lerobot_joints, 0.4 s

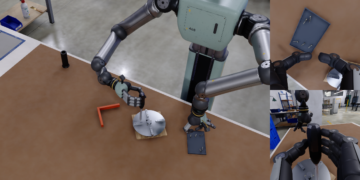R joints 15 45 -18 88 -65 42 107, 498 -154 228, 11 99 -4, 99 -11 3, 23, tips 0 -21 145, 23 19 146, 0 19 146, -23 19 147. L joints 99 26 -126 108 -58 -1 -51, 463 143 112, -2 1 -100, 77 -63 -2, 12, tips 0 16 129, 23 -102 129, 0 -14 131, -23 -101 131. Torso joints 789. Base. Camera 1499 333 1477, -61 -32 -73, -48 88 2
{"right_j1.pos": 15.4, "right_j2.pos": 44.8, "right_j3.pos": -18.5, "right_j4.pos": 88.1, "right_j5.pos": -65.3, "right_j6.pos": 41.6, "right_j7.pos": 106.7, "right_grip.pos": 18, "right_thumb_x.pos": 0.0, "right_thumb_y.pos": -21.3, "right_thumb_z.pos": 145.0, "right_index_x.pos": 23.0, "right_index_y.pos": 19.5, "right_index_z.pos": 146.2, "right_middle_x.pos": 0.0, "right_middle_y.pos": 19.0, "right_middle_z.pos": 145.9, "right_ring_x.pos": -23.0, "right_ring_y.pos": 18.5, "right_ring_z.pos": 146.9, "left_j1.pos": 99.2, "left_j2.pos": 26.1, "left_j3.pos": -125.9, "left_j4.pos": 107.8, "left_j5.pos": -58.1, "left_j6.pos": -0.6, "left_j7.pos": -50.8, "left_grip.pos": 9, "left_thumb_x.pos": 0.0, "left_thumb_y.pos": 15.8, "left_thumb_z.pos": 128.9, "left_index_x.pos": 23.0, "left_index_y.pos": -102.5, "left_index_z.pos": 128.9, "left_middle_x.pos": 0.0, "left_middle_y.pos": -13.8, "left_middle_z.pos": 130.6, "left_ring_x.pos": -23.0, "left_ring_y.pos": -101.1, "left_ring_z.pos": 130.6, "t1.pos": 788.5, "forward.pos": 0.0, "left.pos": 0.0, "turn_left.pos": 0.0}

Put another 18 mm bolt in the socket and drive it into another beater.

{"right_j1.pos": 15.6, "right_j2.pos": 44.7, "right_j3.pos": -19.0, "right_j4.pos": 87.6, "right_j5.pos": -65.2, "right_j6.pos": 41.8, "right_j7.pos": 106.2, "right_grip.pos": 6, "right_thumb_x.pos": 0.0, "right_thumb_y.pos": 6.6, "right_thumb_z.pos": 132.0, "right_index_x.pos": 23.0, "right_index_y.pos": 4.1, "right_index_z.pos": 140.9, "right_middle_x.pos": 0.0, "right_middle_y.pos": 5.0, "right_middle_z.pos": 141.0, "right_ring_x.pos": -23.0, "right_ring_y.pos": 4.9, "right_ring_z.pos": 142.2, "left_j1.pos": 96.2, "left_j2.pos": 26.8, "left_j3.pos": -125.3, "left_j4.pos": 113.4, "left_j5.pos": -59.6, "left_j6.pos": -7.0, "left_j7.pos": -82.7, "left_grip.pos": 10, "left_thumb_x.pos": 0.0, "left_thumb_y.pos": 15.4, "left_thumb_z.pos": 129.0, "left_index_x.pos": 23.0, "left_index_y.pos": -102.0, "left_index_z.pos": 129.3, "left_middle_x.pos": 0.0, "left_middle_y.pos": -13.7, "left_middle_z.pos": 130.8, "left_ring_x.pos": -23.0, "left_ring_y.pos": -103.0, "left_ring_z.pos": 128.6, "t1.pos": 791.4, "forward.pos": 0.0, "left.pos": 0.1, "turn_left.pos": 0.0}
